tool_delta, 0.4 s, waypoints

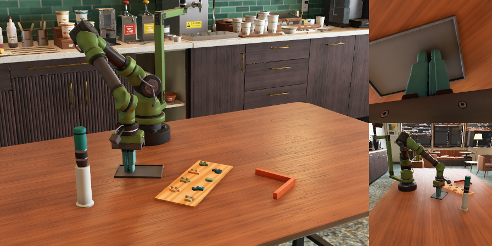R -179 590 1403, 0 100 4, -99 0 14, 6. Camera 605, 0 30 95, 100 0 0

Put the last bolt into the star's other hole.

R500472422502535523494
